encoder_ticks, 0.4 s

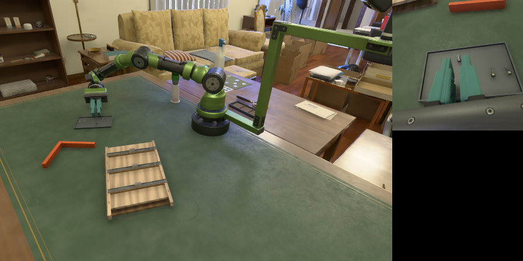R joints 56 75 -17 48 13 136 -9, 360 -349 799, 44 79 -43, 87 -49 0, 13. Camera 721 629 1331, -60 -60 -53, -73 69 5
2686,2903,1852,2592,2192,3600,1940,13

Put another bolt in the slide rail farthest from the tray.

2642,2888,1845,2663,2245,3535,1948,13
